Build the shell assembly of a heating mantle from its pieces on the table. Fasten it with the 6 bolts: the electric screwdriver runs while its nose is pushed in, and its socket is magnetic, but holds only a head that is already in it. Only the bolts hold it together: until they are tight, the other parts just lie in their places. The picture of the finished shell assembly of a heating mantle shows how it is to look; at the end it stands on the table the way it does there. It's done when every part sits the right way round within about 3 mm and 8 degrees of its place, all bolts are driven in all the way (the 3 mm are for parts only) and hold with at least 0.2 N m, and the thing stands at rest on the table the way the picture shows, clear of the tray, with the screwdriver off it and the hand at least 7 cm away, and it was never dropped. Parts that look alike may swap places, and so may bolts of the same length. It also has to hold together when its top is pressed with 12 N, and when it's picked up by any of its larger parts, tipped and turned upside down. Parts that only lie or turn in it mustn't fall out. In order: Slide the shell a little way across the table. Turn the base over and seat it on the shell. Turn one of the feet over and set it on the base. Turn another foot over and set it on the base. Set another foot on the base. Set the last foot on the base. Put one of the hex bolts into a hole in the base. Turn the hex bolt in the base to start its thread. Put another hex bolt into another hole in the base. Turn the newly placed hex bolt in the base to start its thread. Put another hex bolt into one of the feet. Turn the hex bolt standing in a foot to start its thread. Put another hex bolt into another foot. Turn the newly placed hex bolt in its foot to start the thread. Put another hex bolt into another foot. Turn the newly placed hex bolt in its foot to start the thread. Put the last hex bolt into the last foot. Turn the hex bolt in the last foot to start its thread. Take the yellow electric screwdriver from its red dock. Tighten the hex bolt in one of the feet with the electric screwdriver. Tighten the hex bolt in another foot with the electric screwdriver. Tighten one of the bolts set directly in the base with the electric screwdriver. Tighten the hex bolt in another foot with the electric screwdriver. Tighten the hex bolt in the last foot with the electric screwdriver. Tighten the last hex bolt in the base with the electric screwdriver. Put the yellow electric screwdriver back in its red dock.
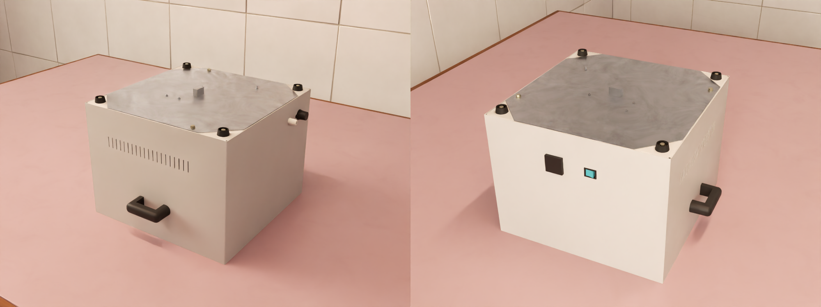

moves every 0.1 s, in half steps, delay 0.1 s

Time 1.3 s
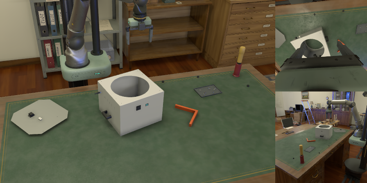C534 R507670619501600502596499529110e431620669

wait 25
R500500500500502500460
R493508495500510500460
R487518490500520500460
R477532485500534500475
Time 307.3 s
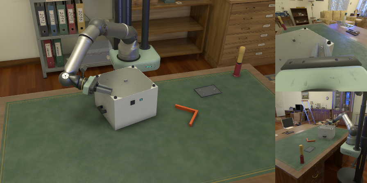C534 R473711562597518482483491402013e448663648

hold
R496496501
R488492502
R480488504
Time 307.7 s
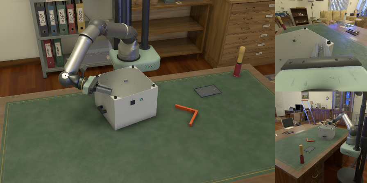C534 R472710562597518482483491402013e448662649

R473484505
R473484505
R477486504
R486492502
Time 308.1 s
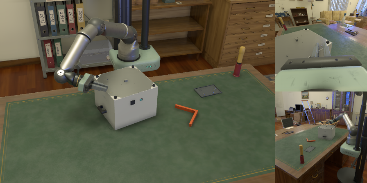C534 R467707563597518482483491402013e446663650

hold
R500500500
hold
Re489504506
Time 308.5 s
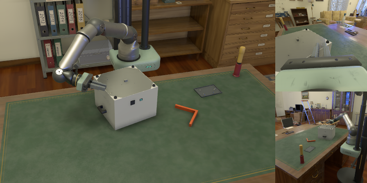C534 R465706563597518482483491402013e446663650

hold
hold
hold
hold
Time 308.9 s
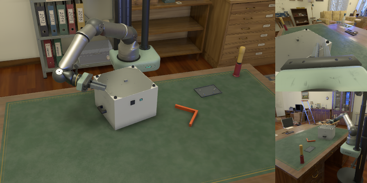C534 R465706563597518482483491402013e444663651

hold
hold
hold
hold
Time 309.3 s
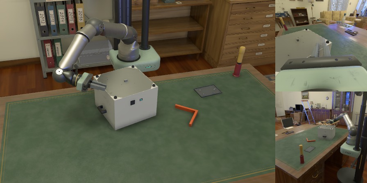C534 R465706563597518482483491402013e444663651

hold
hold
hold
hold
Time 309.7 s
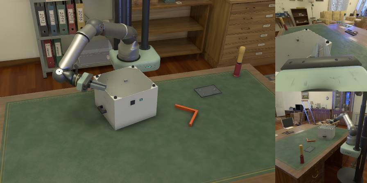C534 R465706563597518482483491402013e444663651

hold
hold
hold
hold
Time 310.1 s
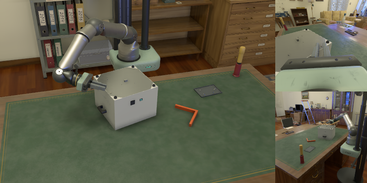C534 R465706563597518482483491402013e444663651

hold
hold
hold
hold
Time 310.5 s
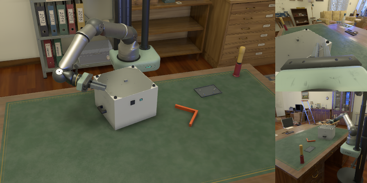C534 R465706563597518482483491402013e444663651

hold
hold
hold
R500500500500500500507
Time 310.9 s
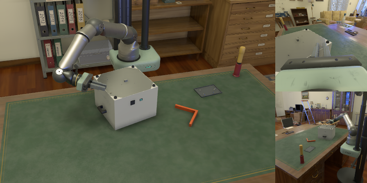C534 R465706563597518482483491402013e444663651

R500500500501500507500
R502500499503500516500
R506500501506502526500
R507500499508504538500
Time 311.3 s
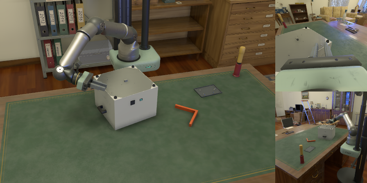C534 R466706563595526482484492402020e446662651

R510498499508504548500
R510500499511502554500
R509498498512502555500
R506498498510504556500
